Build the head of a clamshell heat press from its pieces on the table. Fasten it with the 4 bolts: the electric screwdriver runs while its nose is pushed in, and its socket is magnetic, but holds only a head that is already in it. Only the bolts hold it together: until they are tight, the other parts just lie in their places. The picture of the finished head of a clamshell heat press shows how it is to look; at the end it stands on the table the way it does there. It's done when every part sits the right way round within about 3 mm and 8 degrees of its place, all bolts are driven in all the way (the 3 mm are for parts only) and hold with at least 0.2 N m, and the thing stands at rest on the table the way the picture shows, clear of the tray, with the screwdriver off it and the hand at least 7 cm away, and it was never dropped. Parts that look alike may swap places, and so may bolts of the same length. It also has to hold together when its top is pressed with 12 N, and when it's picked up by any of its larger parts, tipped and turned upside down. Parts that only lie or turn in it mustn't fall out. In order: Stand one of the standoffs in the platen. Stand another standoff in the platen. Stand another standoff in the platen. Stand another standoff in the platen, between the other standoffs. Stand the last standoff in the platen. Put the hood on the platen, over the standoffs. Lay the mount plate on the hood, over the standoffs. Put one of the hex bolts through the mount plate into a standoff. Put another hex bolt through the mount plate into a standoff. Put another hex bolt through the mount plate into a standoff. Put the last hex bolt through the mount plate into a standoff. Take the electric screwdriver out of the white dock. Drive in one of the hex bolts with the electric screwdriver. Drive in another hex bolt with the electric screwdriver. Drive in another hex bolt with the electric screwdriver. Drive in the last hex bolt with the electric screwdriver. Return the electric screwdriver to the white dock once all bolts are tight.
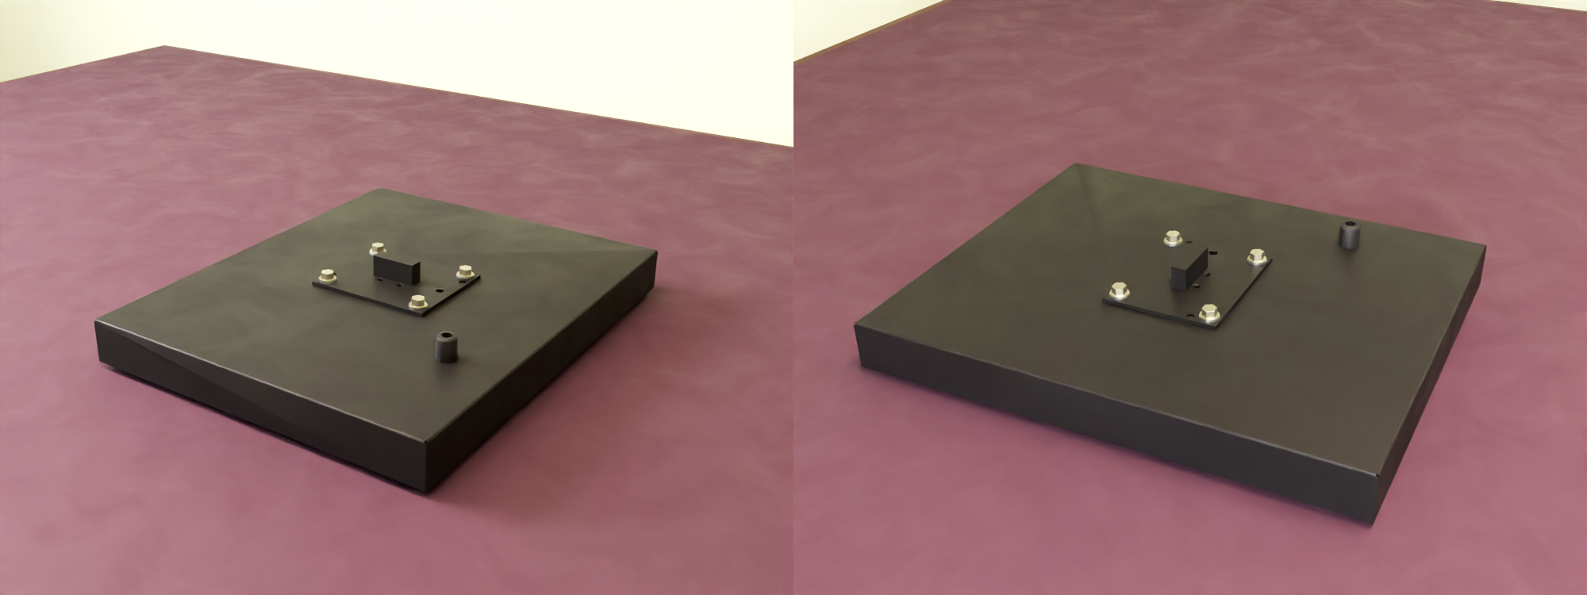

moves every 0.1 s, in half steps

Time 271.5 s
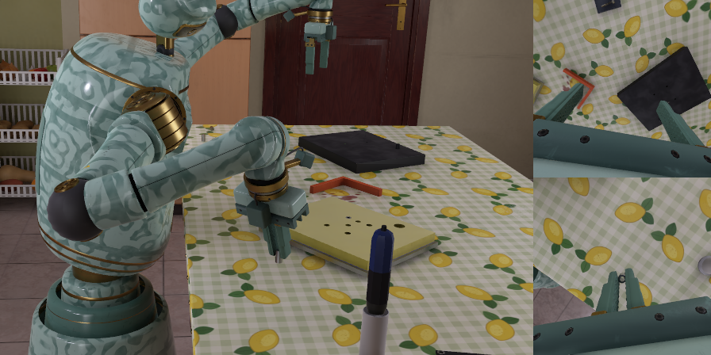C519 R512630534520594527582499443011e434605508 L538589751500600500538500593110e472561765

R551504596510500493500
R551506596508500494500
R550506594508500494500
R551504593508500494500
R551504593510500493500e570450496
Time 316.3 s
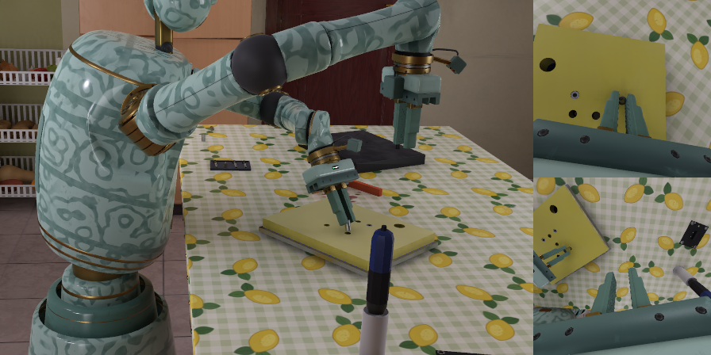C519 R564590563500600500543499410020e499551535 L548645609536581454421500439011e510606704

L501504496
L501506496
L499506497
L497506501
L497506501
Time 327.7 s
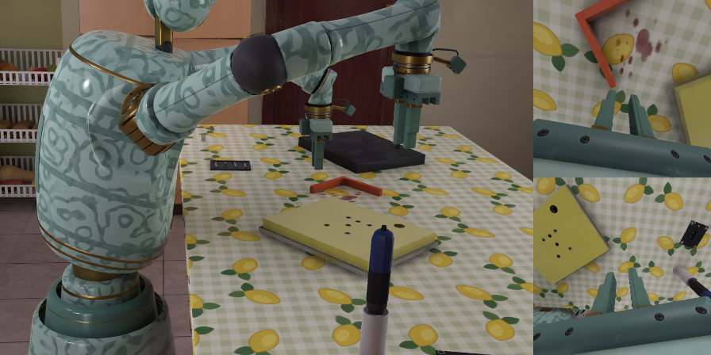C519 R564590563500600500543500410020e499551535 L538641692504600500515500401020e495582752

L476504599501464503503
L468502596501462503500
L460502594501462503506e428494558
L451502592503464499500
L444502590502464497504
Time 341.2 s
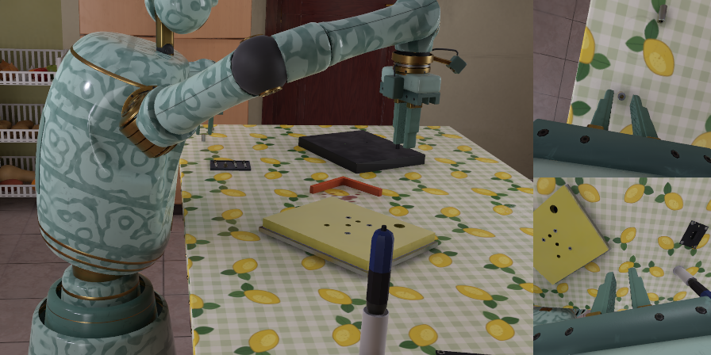C519 R564589563500600500543499410020e500552535 L457653812495594534599501513026e391601767

L497516508
L498514503
L499508502
hold
hold
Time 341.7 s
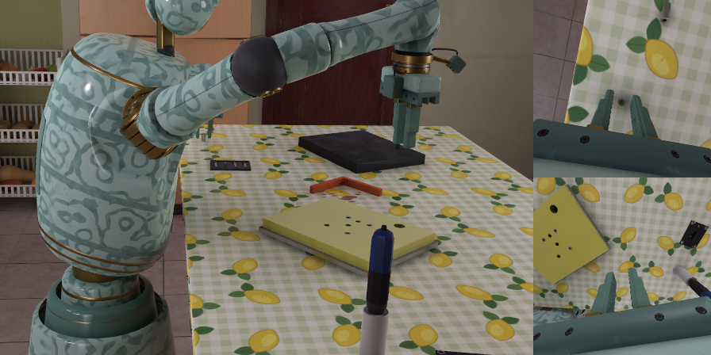C519 R564589563500600500543499410020e500552535 L456656813495594534599500513026e392602767

L499500497500500500474
hold
hold
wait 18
L500494500
L500486500496500499500
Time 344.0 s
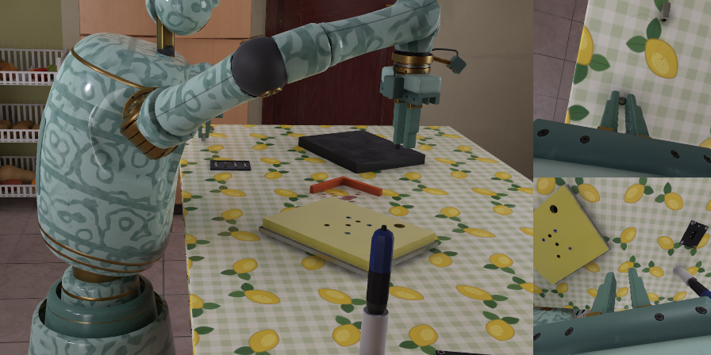C519 R564590563500600500543499410020e500552535 L456655812495594533599500513011e391602767

L501470496489500498500
L505450489485502497500e507488507
L518442473481508500500
L541446448479516499500
L560460427481522500500e532480521
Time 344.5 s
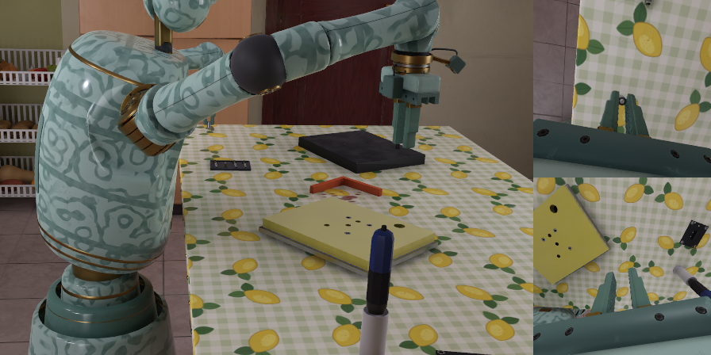C519 R564590563500600500543499410020e499551535 L463642804499598519600500505011e394597770

L568476418487526501500
L569490416493528500500
L570494415493528500500
L570496415493528500500e557490526
L573498414493528500500
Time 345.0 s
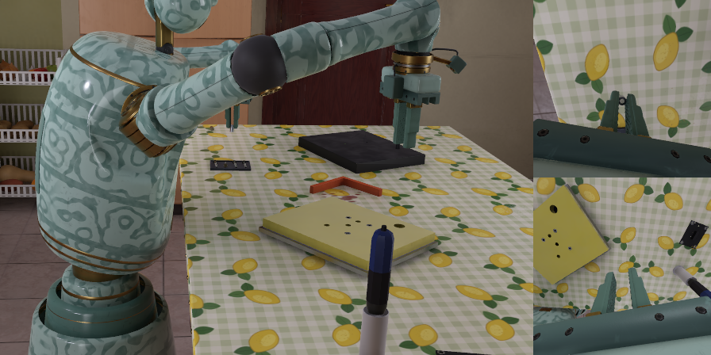C519 R564589563500600500543499410020e499552535 L482640781502599512598501479011e407593776

L573498414496528499500
L569498413494528501500
L570496415494528501500
L572498416494528501500
L572498416494528501500
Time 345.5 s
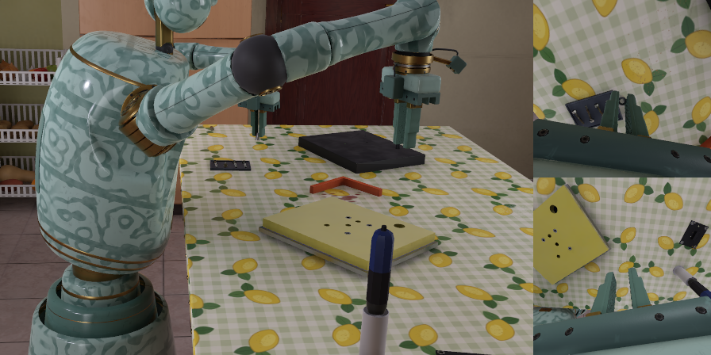C519 R564590563500600500543499410020e499552535 L502639758502600507589501454011e430588781

L572498416496528499500
L570498415496526499500
L570498415496528502500
L568498415496528502500e601484473
L566496414496528499500
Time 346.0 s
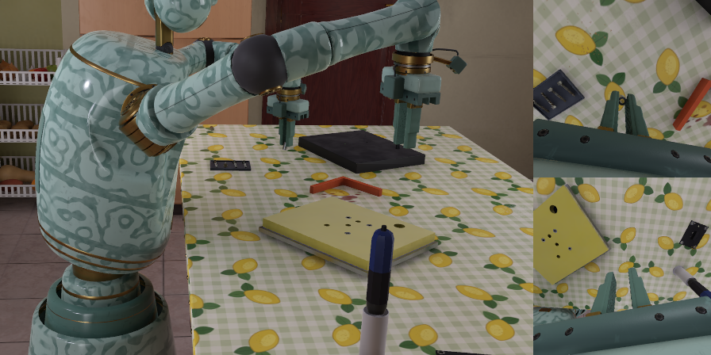C519 R564590563500600499543499410020e499551535 L521639735501600503573501432011e459585777

L563496412498530499500
L556498407499530497500
L547498402501530496500
L541498398502532494500
L534496393503534492500e575492439
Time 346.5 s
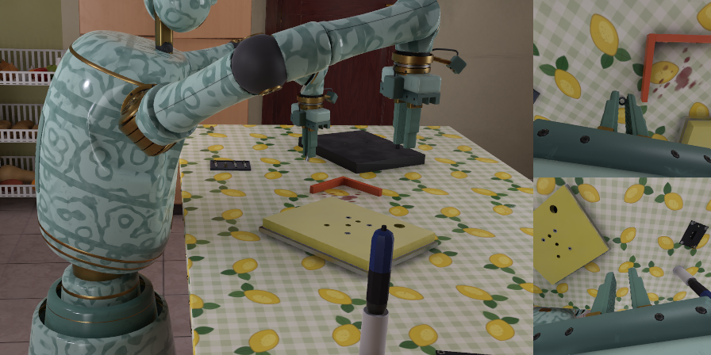C519 R564590563501600500543499410020e499551535 L534639708504600503551500414011e483584764

L527496393504534491500
L521496394505532489500
L518496392504534486500
L516496391503534485500
L516498391502534487500
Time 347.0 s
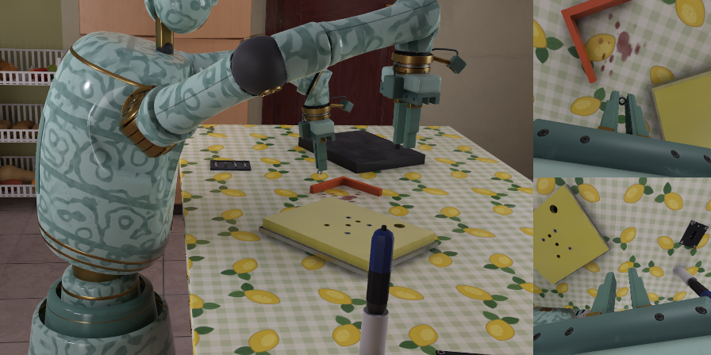C519 R564589563500600500543499410020e499552535 L539638681514599504524501403011e500583745

L516498391500532488500
L517496389499532487500
L517496389500534486500
L516496388500534486500
L516498388497534486500
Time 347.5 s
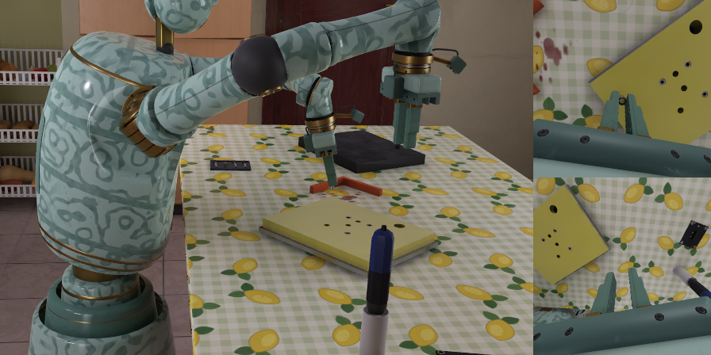C519 R564590563500600500543499410020e499552535 L544638648526596498490501401011e510585722

L516500388495534485500
L514502394495530482500
L513506408494528480500
L514512428492522476500
L514520449489516473500
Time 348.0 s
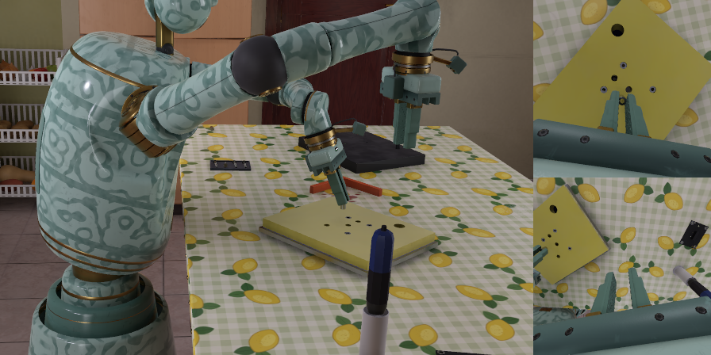C519 R564590563500600500543499410020e499552535 L548640623540590486465501406011e513592703

L510522466489510473500
L507520486491504477500
L505516496493502481500
L502512501494500487500
L500506500
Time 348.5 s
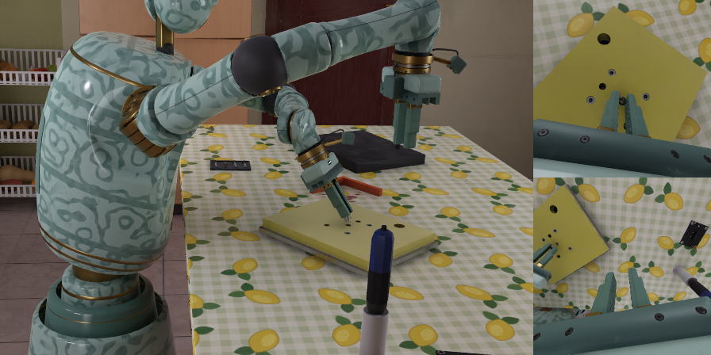C519 R564590563500600500543499410020e500552535 L549645620554581478462500407011e512600704

hold
hold
L499500502
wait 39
L503502499
L506504499
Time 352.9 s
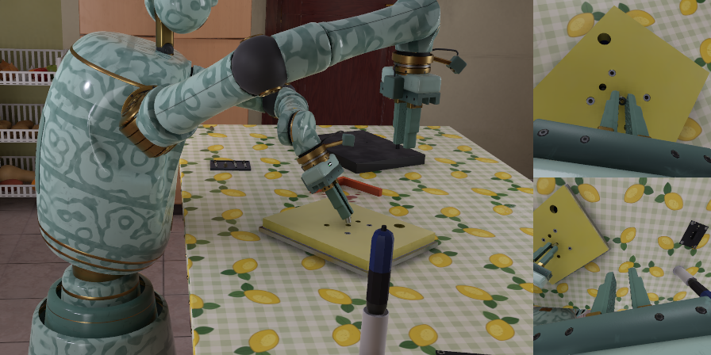C519 R564590563500600500543499410020e500552535 L550645620554581478462500407011e512601704

L503506499
L500506500
L500506500
L500504500
L497502501
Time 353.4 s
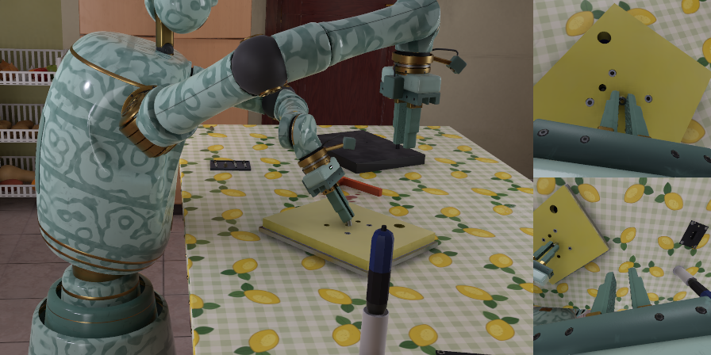C519 R564590563500600500543499410020e500552535 L550647620554581478462500407011e512602704

L496502502
L494502501500500500500
L494502501
L496502502503500507500
L499500502505500510500
